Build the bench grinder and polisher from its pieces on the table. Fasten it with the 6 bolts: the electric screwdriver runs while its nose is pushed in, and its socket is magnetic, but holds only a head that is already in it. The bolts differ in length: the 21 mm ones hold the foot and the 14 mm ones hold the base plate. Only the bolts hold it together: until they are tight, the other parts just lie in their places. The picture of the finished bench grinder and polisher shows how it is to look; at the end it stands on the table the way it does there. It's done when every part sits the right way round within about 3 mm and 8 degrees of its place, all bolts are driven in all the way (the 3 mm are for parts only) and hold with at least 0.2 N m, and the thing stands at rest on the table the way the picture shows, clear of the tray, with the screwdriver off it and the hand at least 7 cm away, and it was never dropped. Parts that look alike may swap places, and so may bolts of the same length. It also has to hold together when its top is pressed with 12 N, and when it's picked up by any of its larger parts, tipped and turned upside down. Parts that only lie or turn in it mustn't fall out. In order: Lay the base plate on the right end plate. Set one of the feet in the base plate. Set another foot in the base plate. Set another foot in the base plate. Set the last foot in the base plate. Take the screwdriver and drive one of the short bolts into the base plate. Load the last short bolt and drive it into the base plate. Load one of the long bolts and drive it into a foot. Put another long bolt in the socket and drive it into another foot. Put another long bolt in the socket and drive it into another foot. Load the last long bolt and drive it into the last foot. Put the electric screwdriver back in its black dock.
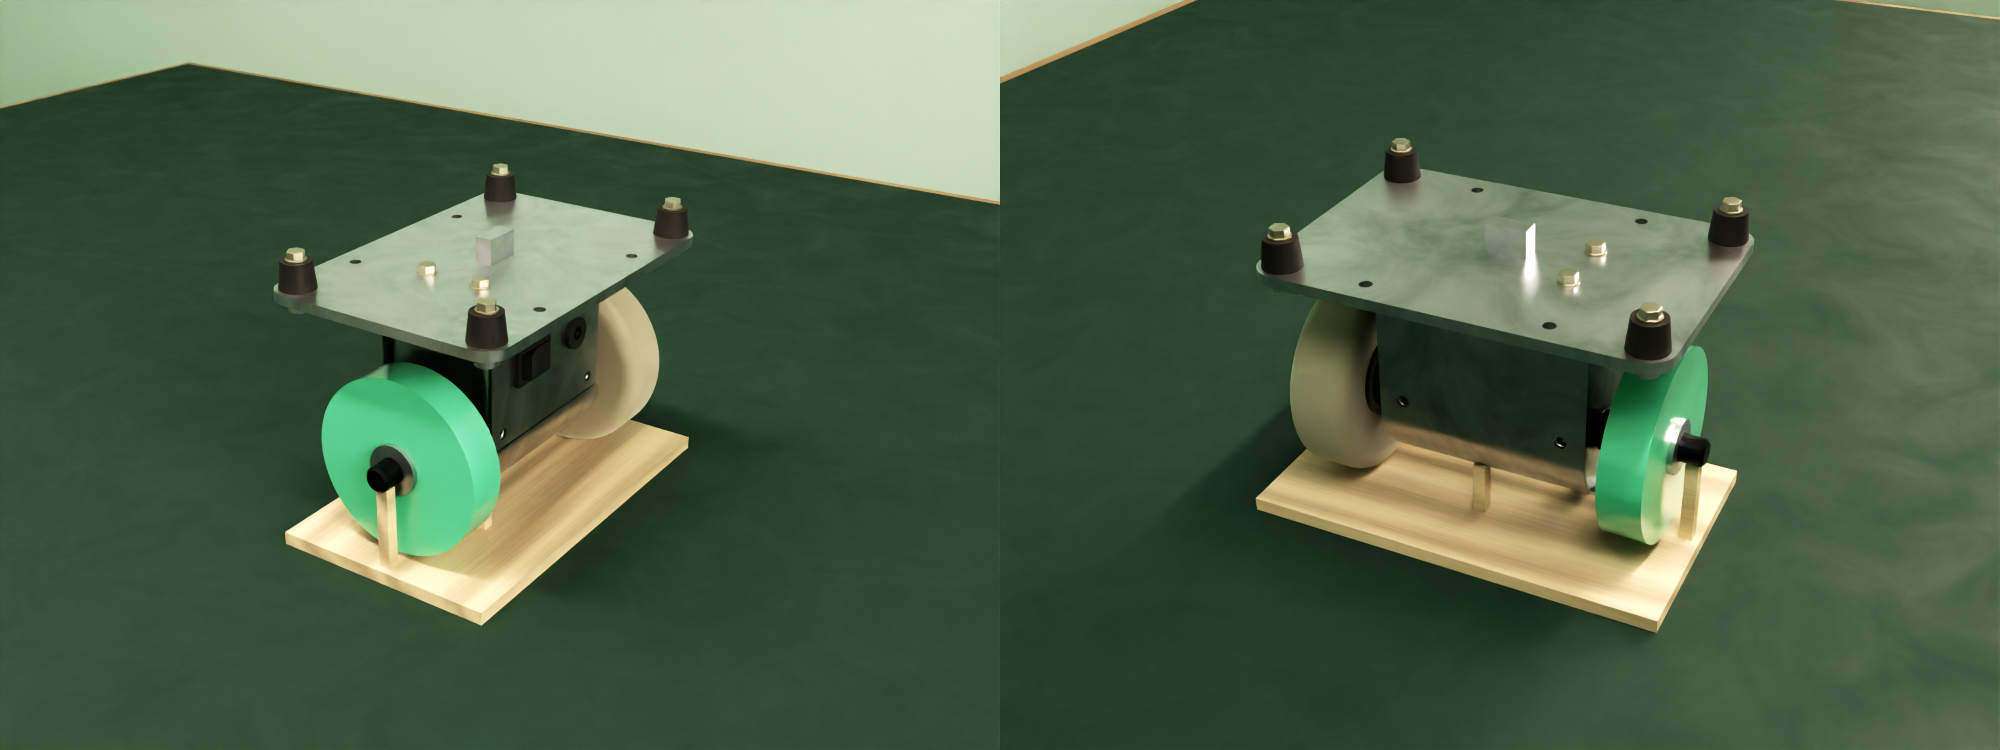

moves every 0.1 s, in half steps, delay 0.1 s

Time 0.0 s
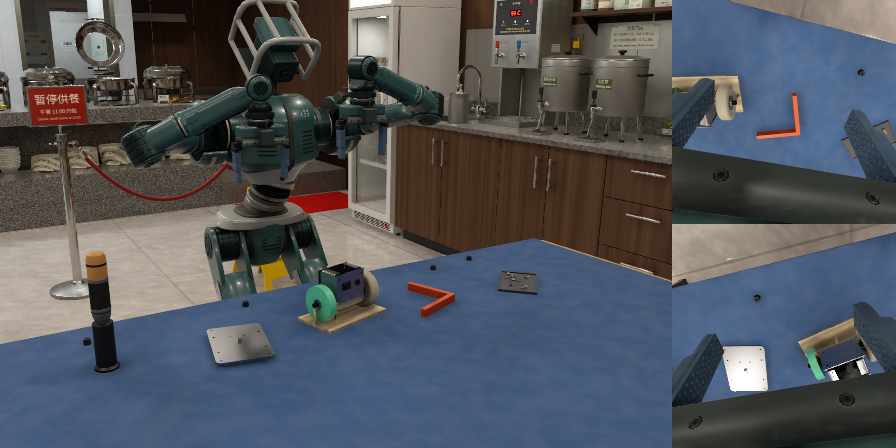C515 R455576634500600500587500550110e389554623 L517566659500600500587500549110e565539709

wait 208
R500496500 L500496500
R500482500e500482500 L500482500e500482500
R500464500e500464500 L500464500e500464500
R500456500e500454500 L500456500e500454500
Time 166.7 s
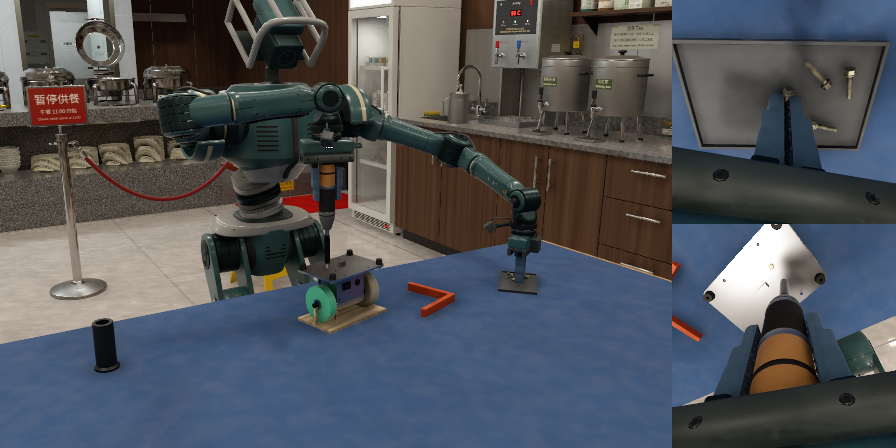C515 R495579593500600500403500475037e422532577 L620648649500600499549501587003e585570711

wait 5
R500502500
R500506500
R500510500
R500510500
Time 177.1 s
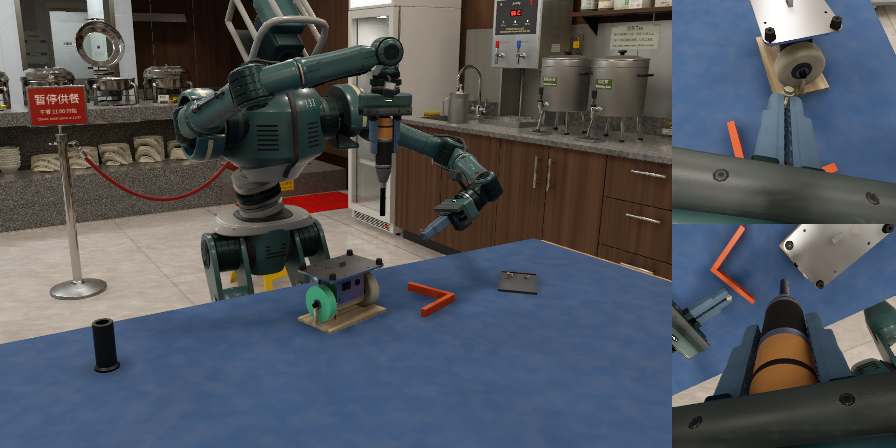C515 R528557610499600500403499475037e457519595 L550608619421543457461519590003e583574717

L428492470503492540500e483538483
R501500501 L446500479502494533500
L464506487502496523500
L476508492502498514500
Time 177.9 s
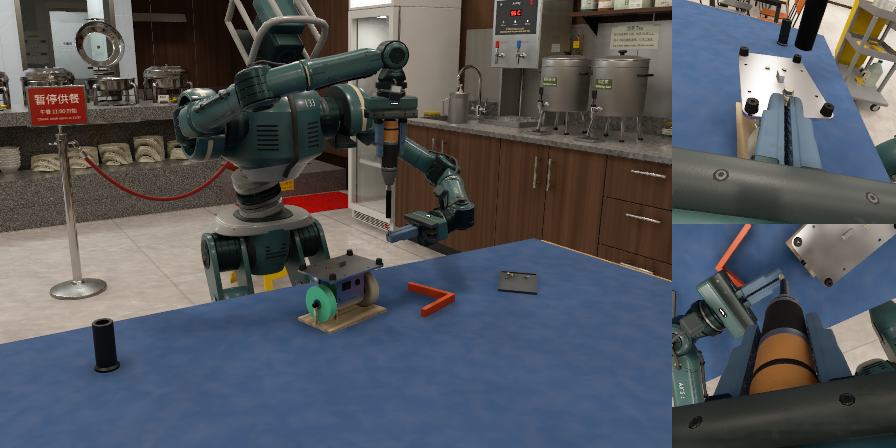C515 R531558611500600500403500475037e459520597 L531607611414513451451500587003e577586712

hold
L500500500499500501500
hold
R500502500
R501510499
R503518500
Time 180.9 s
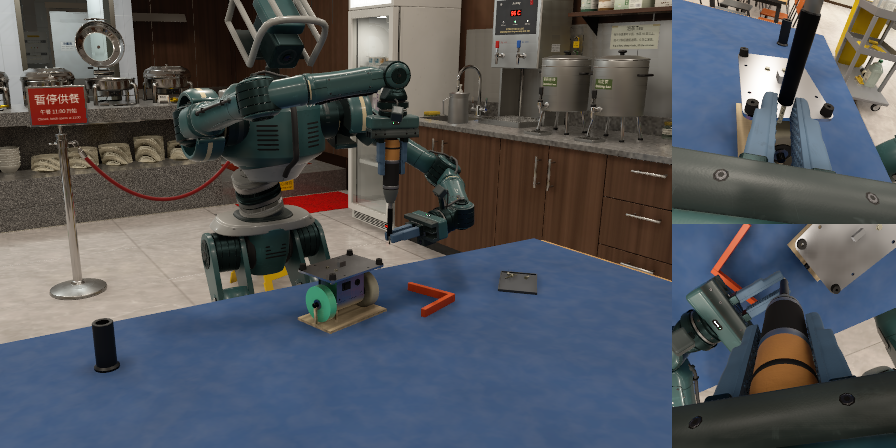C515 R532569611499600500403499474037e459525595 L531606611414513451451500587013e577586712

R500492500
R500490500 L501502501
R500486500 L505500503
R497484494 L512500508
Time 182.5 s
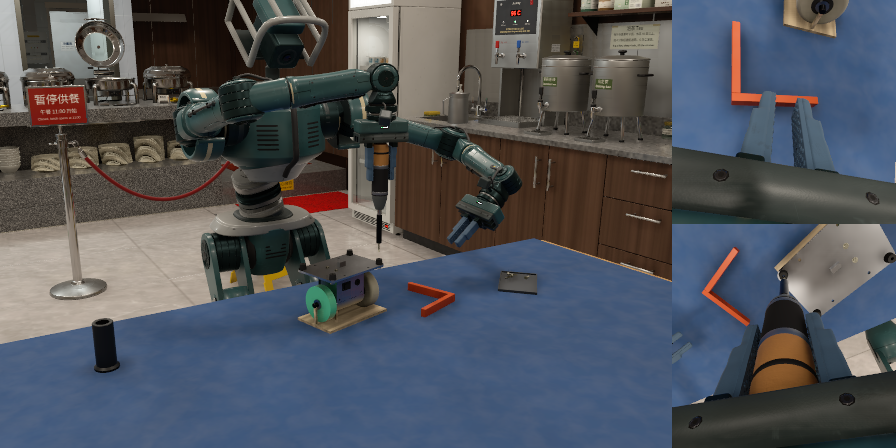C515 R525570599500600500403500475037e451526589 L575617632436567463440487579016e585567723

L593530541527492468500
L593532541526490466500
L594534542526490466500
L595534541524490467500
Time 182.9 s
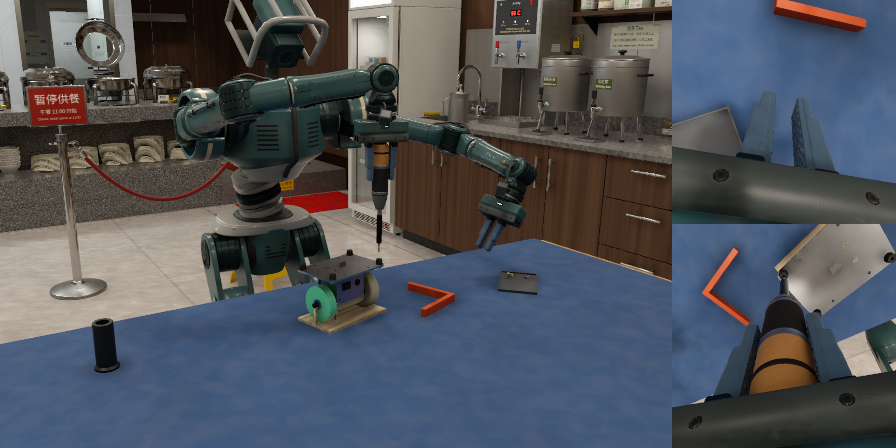C515 R525570599500600500403500475037e451526589 L595623642457587475432486572016e586563722

L594536539524488467500
L590540538523488466500e504494486
L584544537520490466500
R500496500 L572542532519490470500
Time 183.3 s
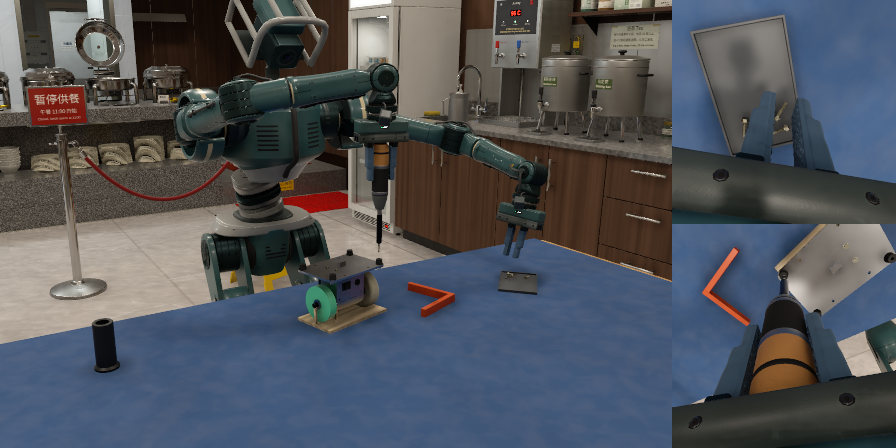C515 R525570599500600500403500475037e451526589 L616632651481598489423492563016e586563719

L555540526516492475500
L537532518510494481500
L522522510505496488500
L510512505503498495500
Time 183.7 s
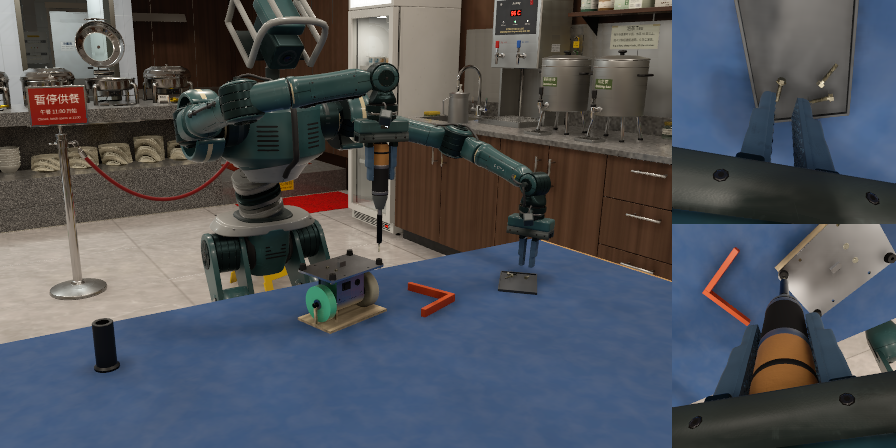C515 R525569599500600500403500475037e451526589 L627640656498600499419499558016e586564716

hold
hold
hold
L500500500
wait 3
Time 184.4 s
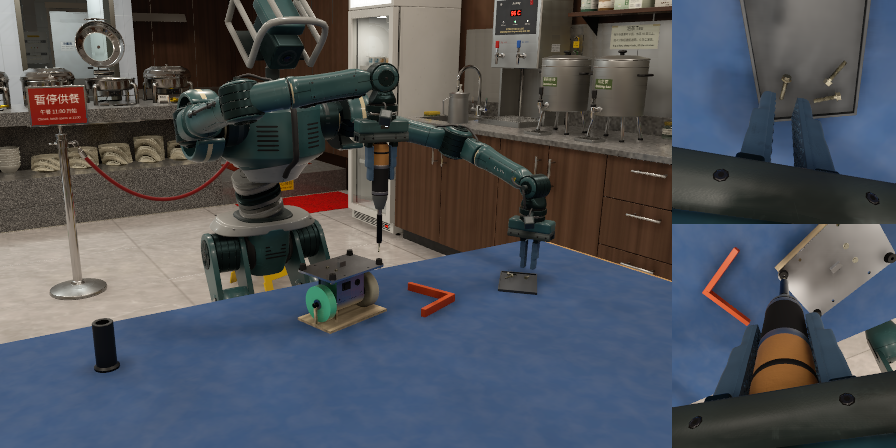C515 R525570599500600500403500475037e451526589 L628641656499600500418499558016e586565716

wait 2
R500498500 L500502500499500499494
R500502500 L500508500
R500508500 L500514500
R500512500 L500524500
R500514500 L503528500
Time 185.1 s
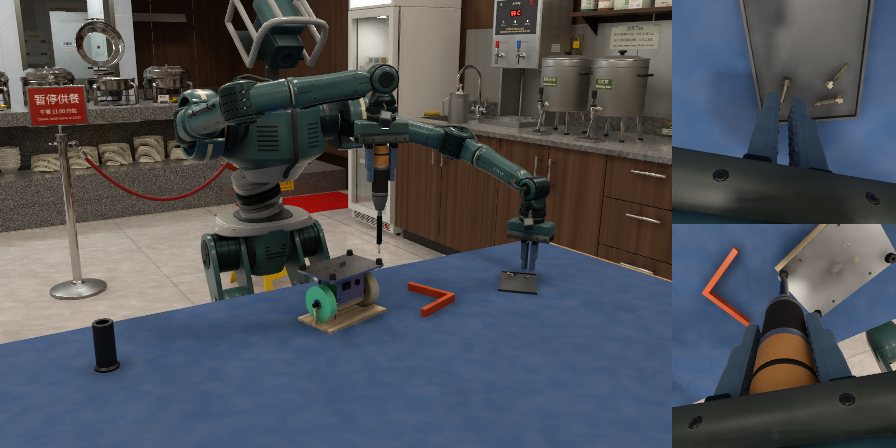C515 R525571599500600500403500474037e451527589 L628642656500600499418500558010e586565715

R500512500 L503524500
R499510501 L500516500
R499506501 L497510500
R500504500 L500506500
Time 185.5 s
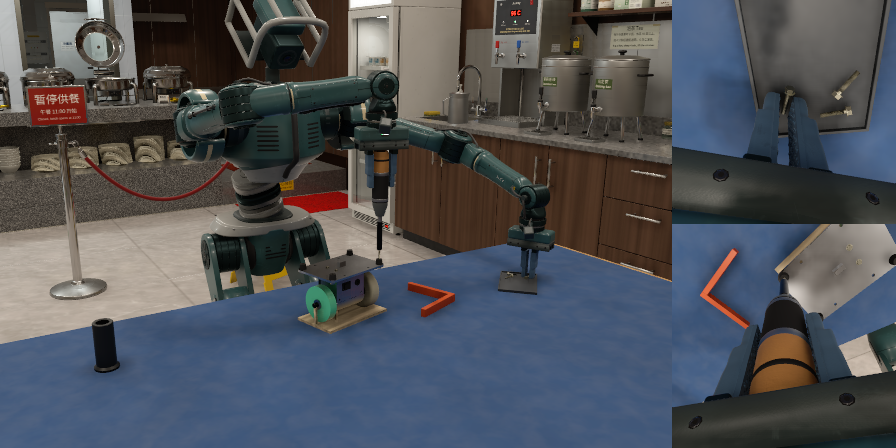C515 R525574599500600500403500475037e451528588 L628648656499600499418500558010e586568714

hold
hold
L501504501501500501497
hold
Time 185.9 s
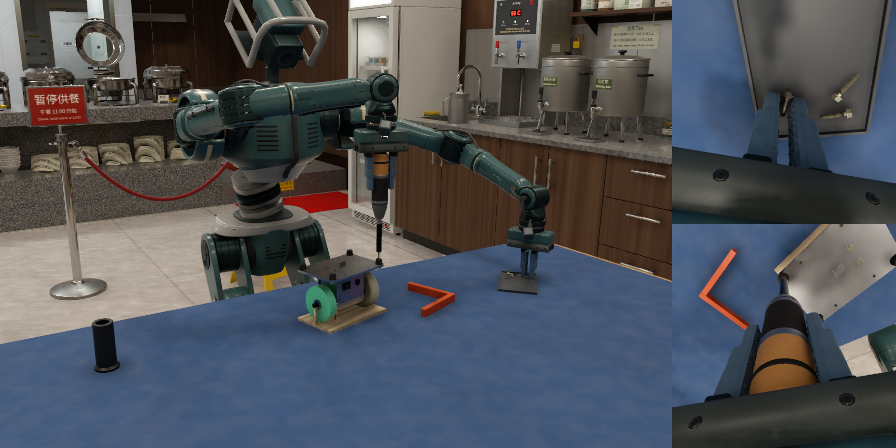C515 R525575599500600500403500475037e451529588 L628648656500600499418500558010e585568713

L499504501500500500497
hold
hold
hold
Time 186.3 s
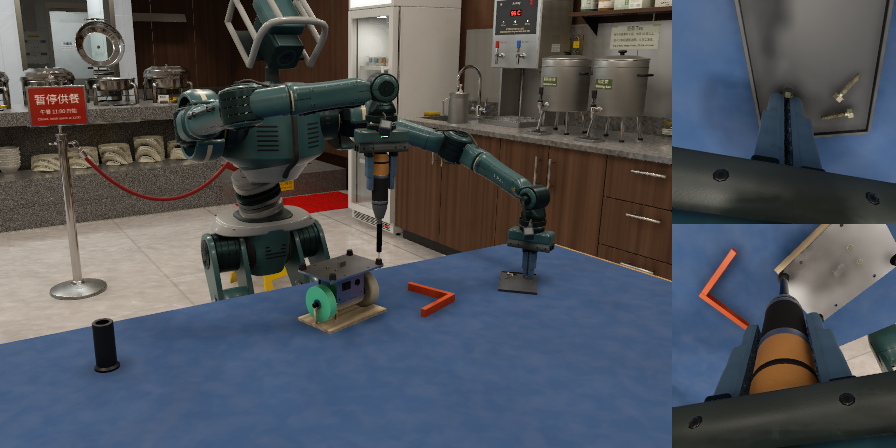C515 R525575599500600500403500475037e451529588 L628648656500600499418500558003e585568713

L500504503500500500504
hold
hold
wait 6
R501502501
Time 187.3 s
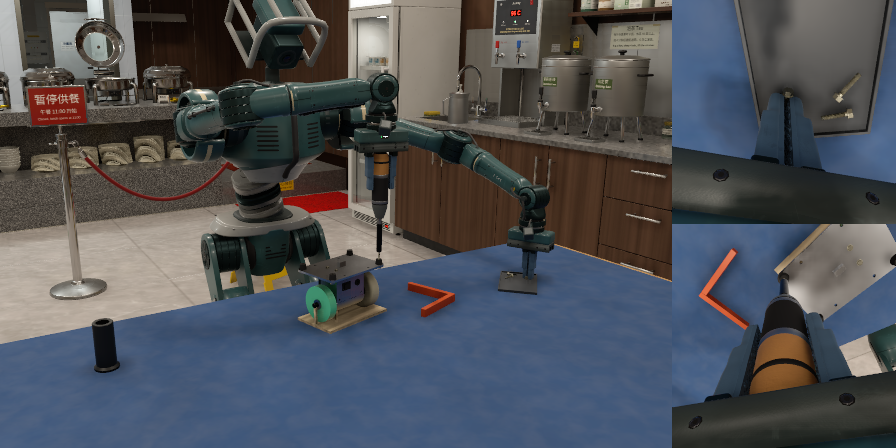C515 R525575599500600500403500475037e451529588 L628648656500600499418500558003e585568713

R501508501
R500512503
R501510501
R501510501
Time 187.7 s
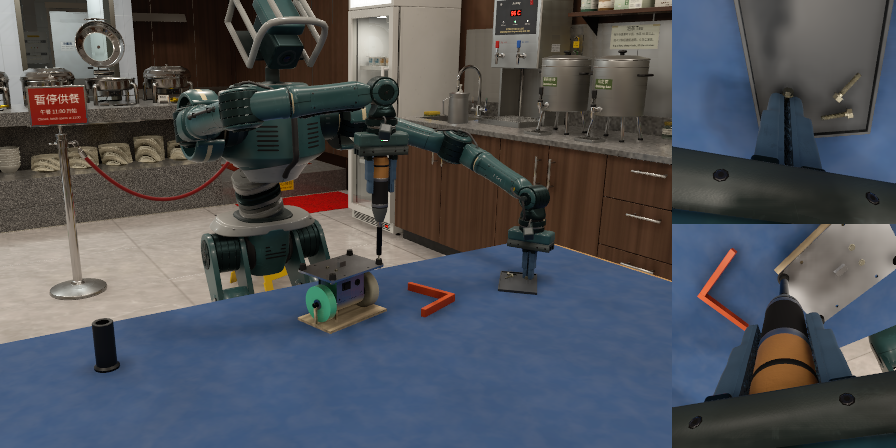C515 R525577600500600500403500474037e451530588 L628648656500600499418500558003e585568713

R500510500
R500514500
hold
hold
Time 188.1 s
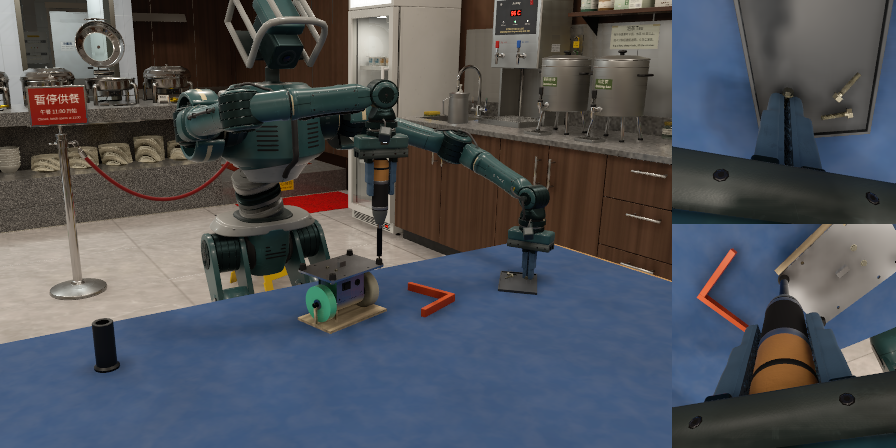C515 R525578600500600500403500475037e451531588 L628648656500600499418500558003e585568713

hold
R500510500
hold
R500510500
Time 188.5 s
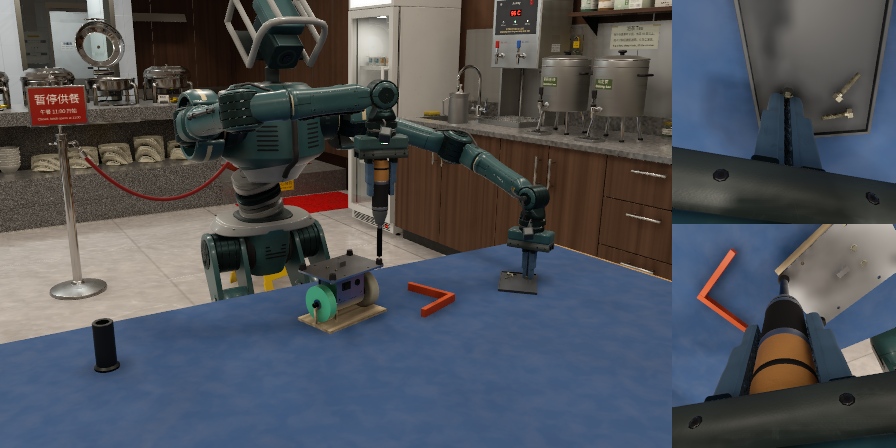C515 R525578600500600499403500475037e451531588 L628648656500600499418500558003e585568713

hold
R500510500
R500512500
hold
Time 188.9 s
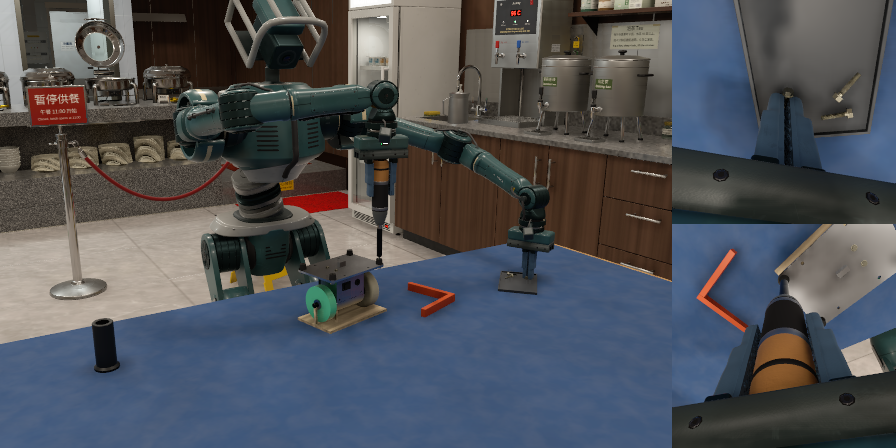C515 R525579600500600499403500475037e451531588 L628648656500600499418500558003e585568713

hold
hold
hold
hold
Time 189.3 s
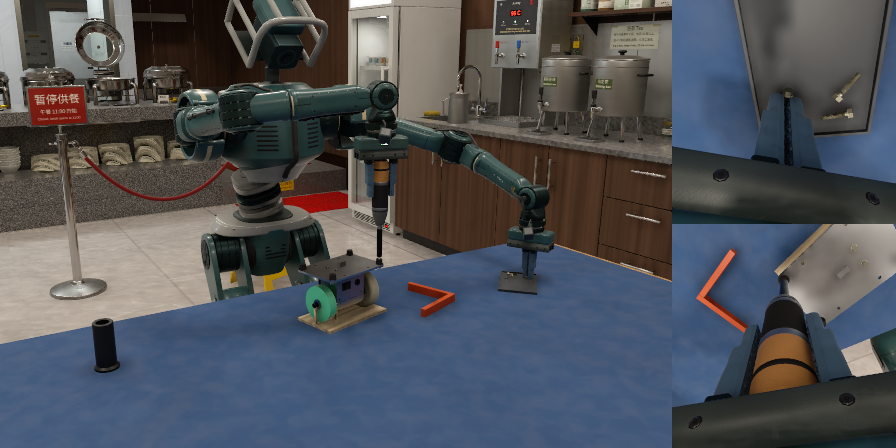C515 R525579600500600499403500475037e451531587 L628648656500600499418500558003e585568713

hold
hold
R500510500
R500512500
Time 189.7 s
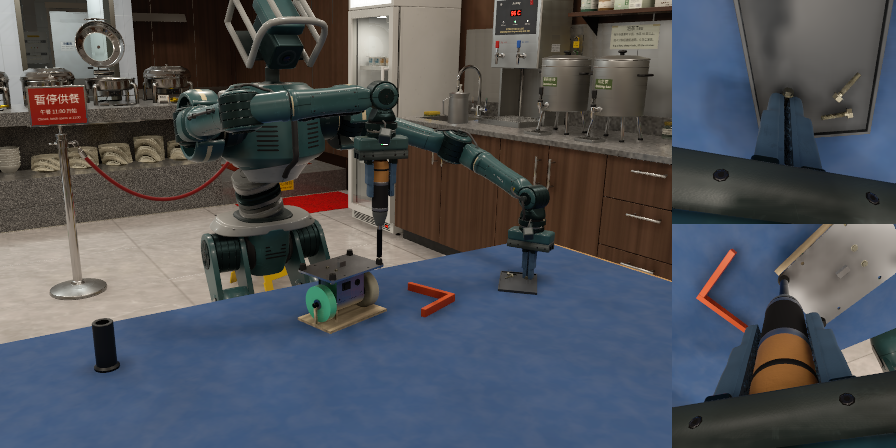C515 R525579600500600499403500475037e451531587 L628648656500600499418500558003e585568713

hold
hold
hold
hold
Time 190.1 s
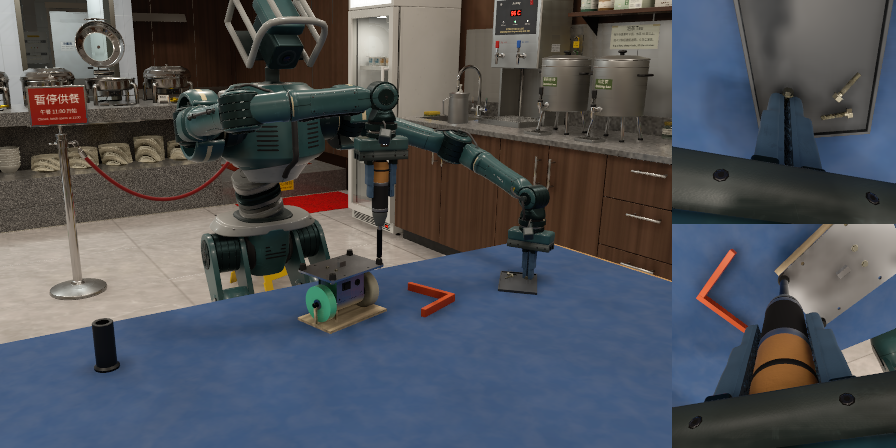C515 R525579600500600499403500475037e451531587 L628648656500600499418500558003e585568713

R500510500
hold
R500512500
hold
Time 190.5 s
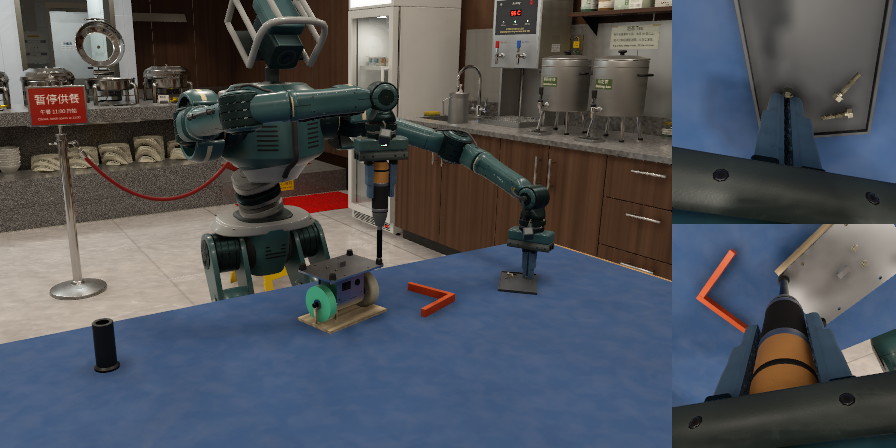C515 R525579600500600499403500475037e451531587 L628648656500600499418500558003e585568713

hold
hold
hold
hold
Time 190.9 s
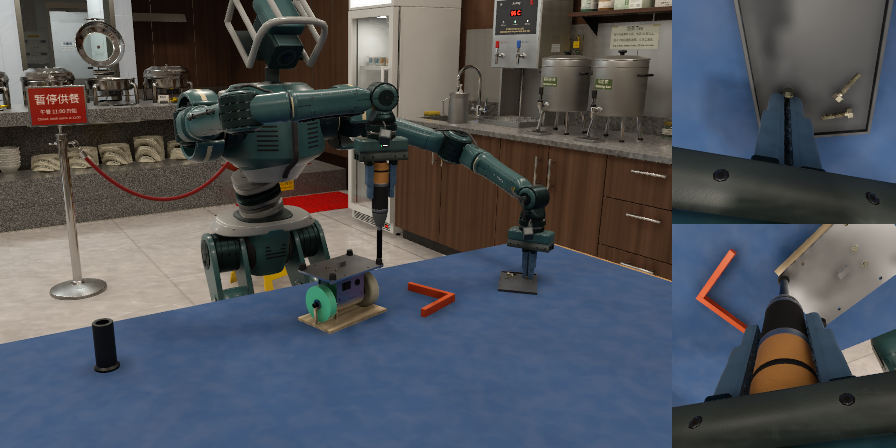C515 R525580600500600499403500475037e451531587 L628648656500600499418500558003e585568713

R500510500
hold
R500512500
hold
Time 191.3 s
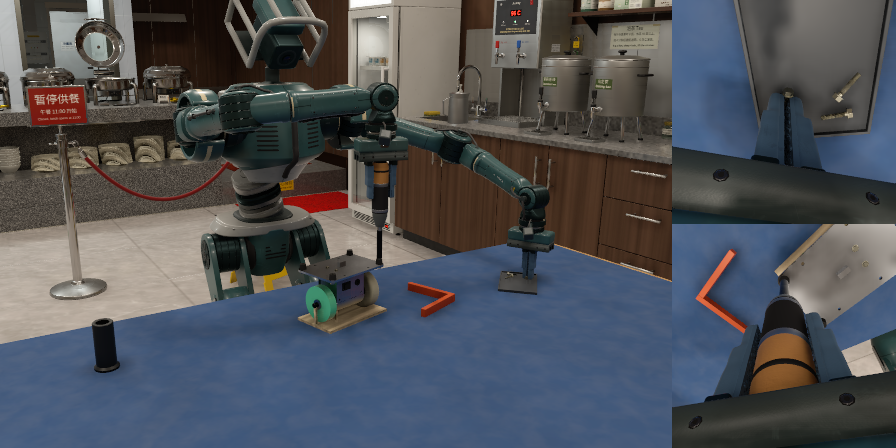C515 R525580600500600499403500475037e451531587 L628648656500600499418500558003e585568713

hold
hold
hold
hold
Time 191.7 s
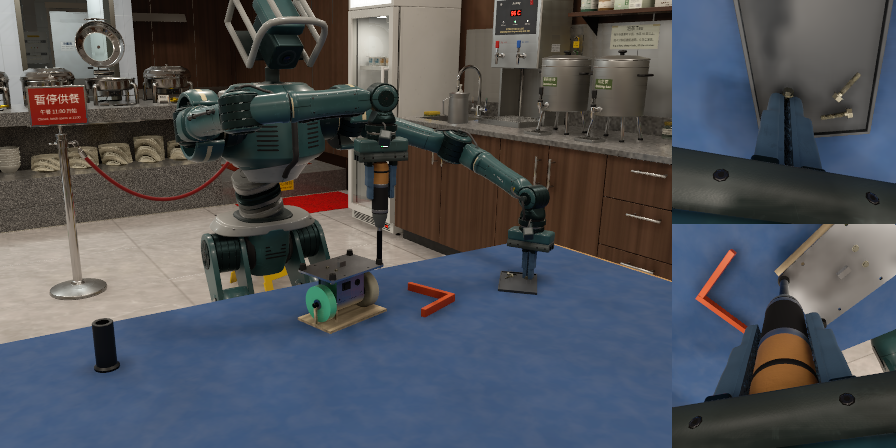C515 R525580600500600499403500475037e451531587 L628648656500600499418500558003e585568713

R500510500
hold
R500512500
hold
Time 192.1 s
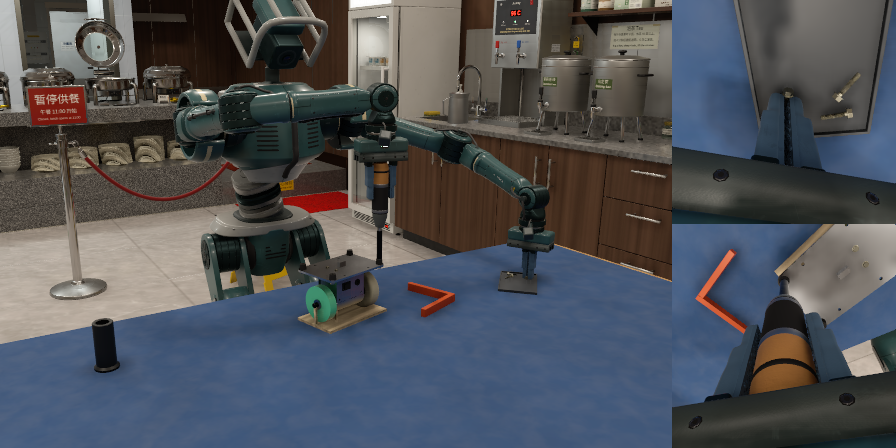C515 R525580600500600499403500474037e451532587 L628648656500600499418500558003e585568713

hold
hold
R500510500
hold
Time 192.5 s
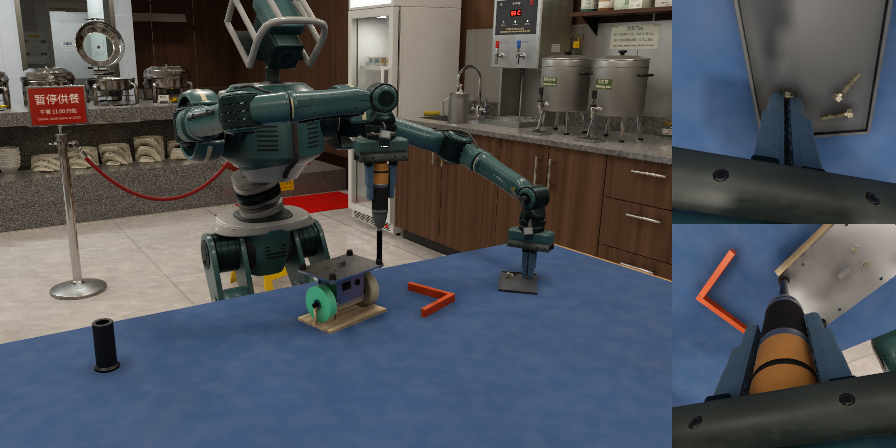C515 R525580600500600499403500475037e451532587 L628648656500600499418500558003e585568713

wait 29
L499502501
R500508500 L497496500501500501500
R500506500 L496488498500502503500
R500500500 L486474491495502507500
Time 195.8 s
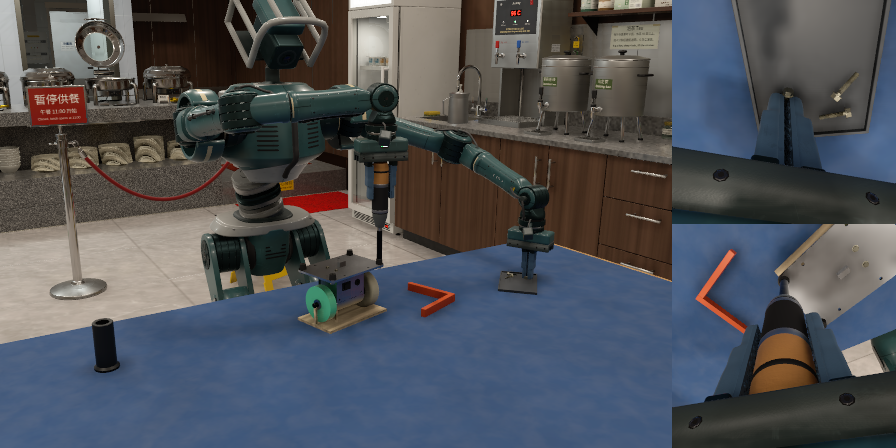C515 R525580600500600500403500475037e451532587 L628648656499600500418500558003e586568714

R501494501 L472464487492504512500
R501484504 L457454482490506519500
R503472506 L443448476486508523500
R505450512 L427446469483510529500
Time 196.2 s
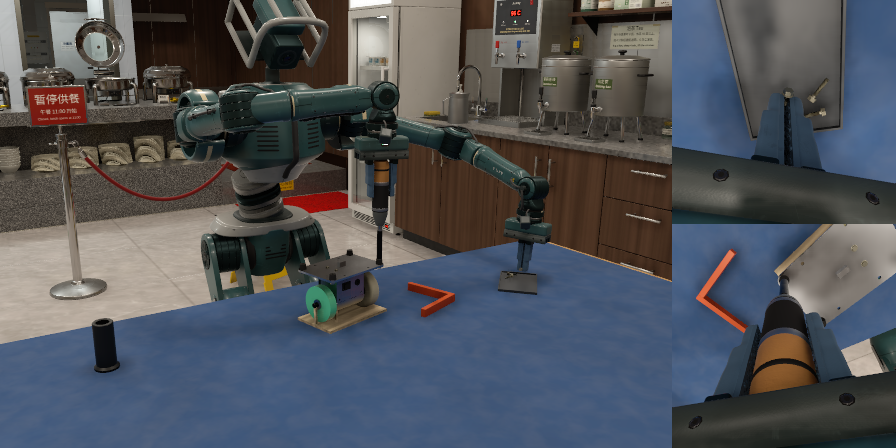C515 R525579600499600499403499475037e451531588 L622640653490599495421496561003e586565717

R508440517 L416448466480510531500
R514438525 L410452462478510533500
R521440532 L407456459478510533500
R521448535 L406458458477510531500
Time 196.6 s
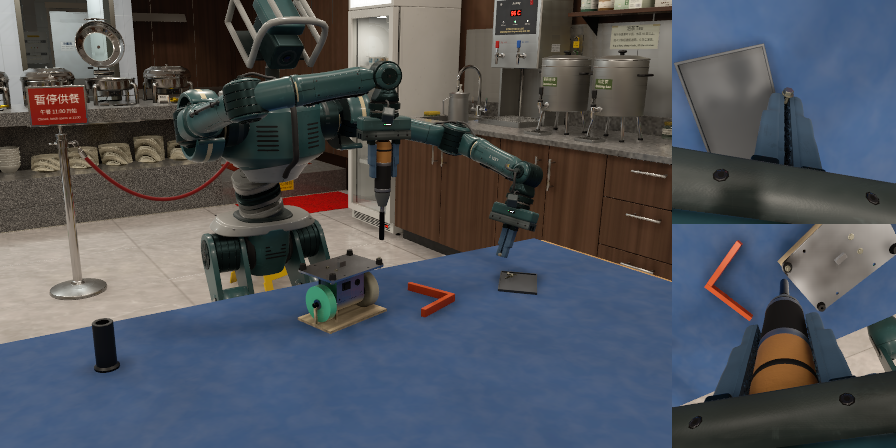C515 R527567603500600500403500475037e454525591 L604629646468593482427489568003e586563721

R518460532 L408462457477510531500
R511476525 L408462457474510531500
R506490516 L406462458474510531500
R503496506 L407464459476508530500
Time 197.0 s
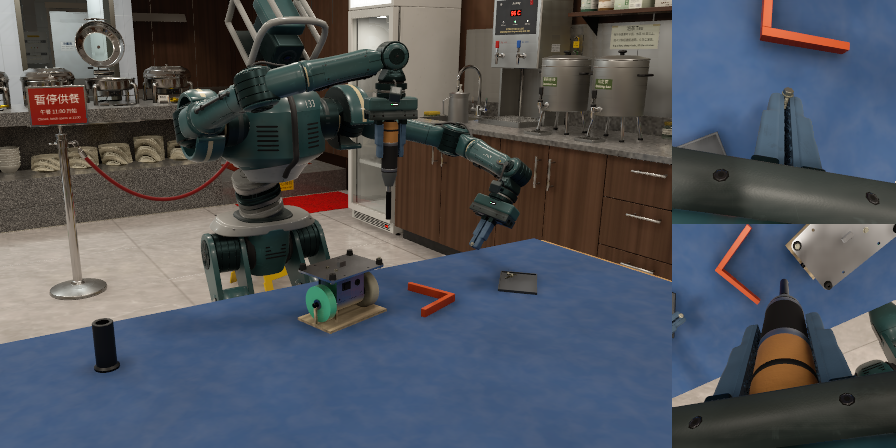C515 R531558610500600500403500474037e459520597 L584620636446579469436486576003e585564722

L410468460474508528500
L412470458473508530500
L410470460473506530500e495522488
L407470459473504530500
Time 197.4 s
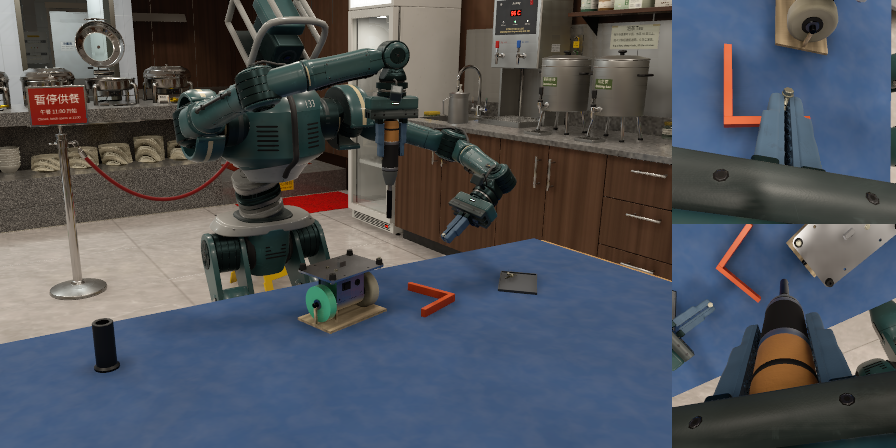C515 R531558611500600500403500475037e459520597 L564612627429558460444488582003e584568721

L407472459474504528500
L409480458473504527500
L414488461475504525500
L431496468477502523500
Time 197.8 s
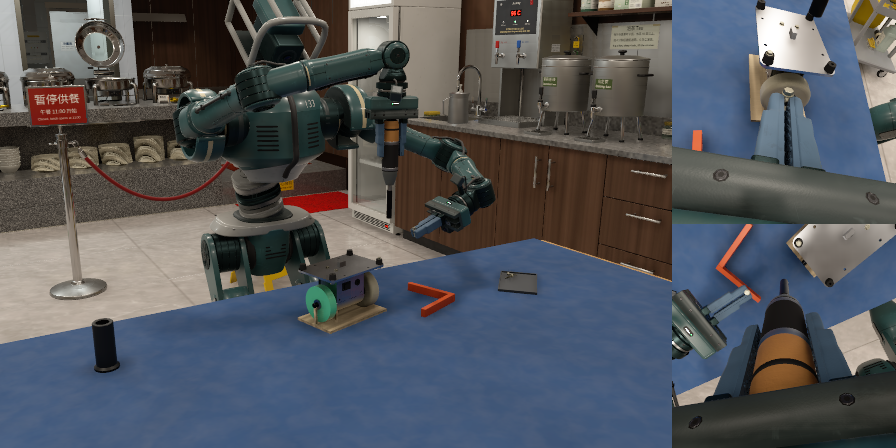C515 R531558611500600500403500475037e459520597 L544606617418532453449494586003e582576717

L449500476481502517500
L467504484487500512500
L479506492493500507500
L489506497
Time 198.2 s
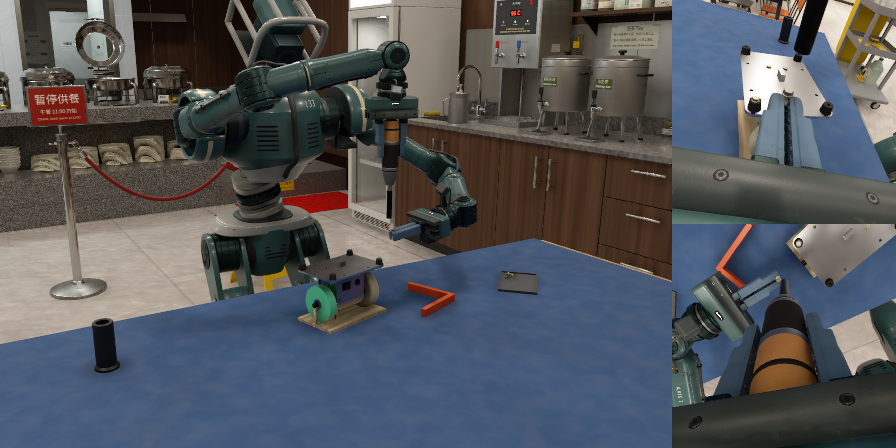C515 R531558611500600500403500475037e459520597 L532606611414514451450500587003e578586713

hold
L500500500500500500500
hold
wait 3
R500502500
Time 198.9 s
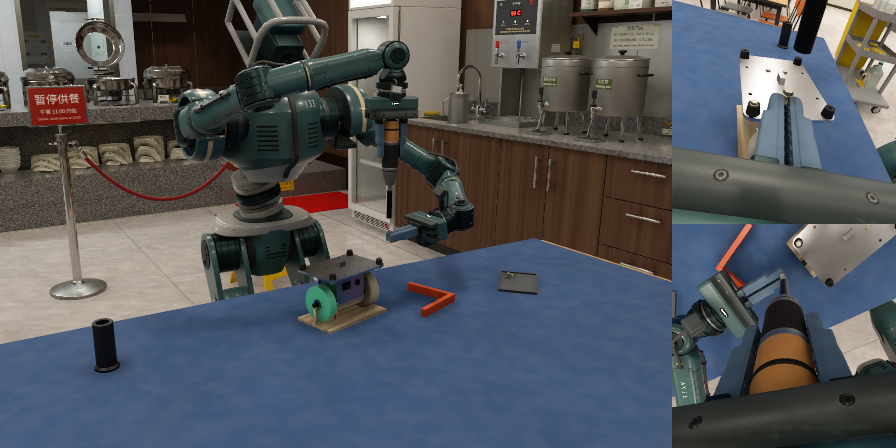C515 R531558611500600500403500475037e459520597 L531606611414512451450500587003e577587712

R500510500
R500518500
R501526499
R501526499
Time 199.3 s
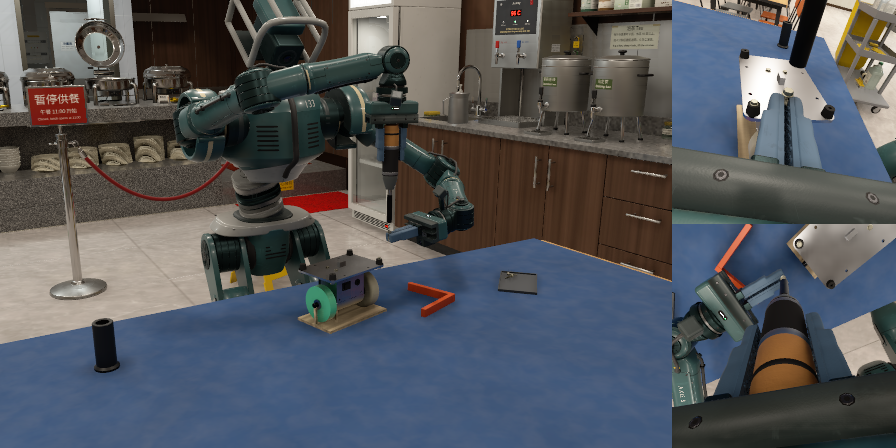C515 R531562611500600500403500474037e459521596 L531606611414512451450500587003e577587712

R500520500
R500514503 L500498500
R500512503
R500510500
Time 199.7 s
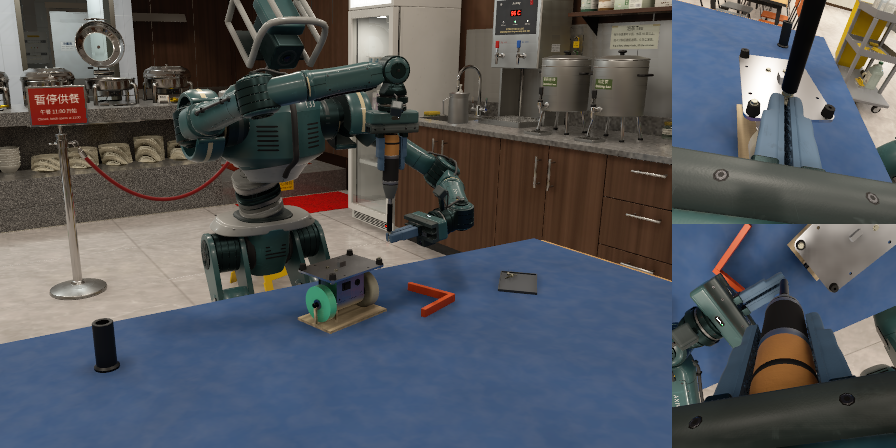C515 R531566611500600500403500475037e459524595 L531607611414512451450500587003e577587712

R500512500
R500512500
hold
R500508500
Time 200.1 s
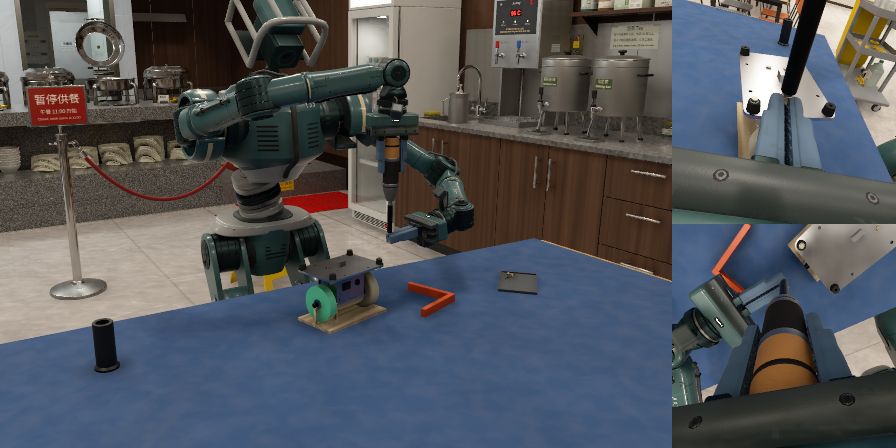C515 R532568611500600500403500475037e459524595 L531607611414513451450500587003e577587712

hold
hold
hold
hold
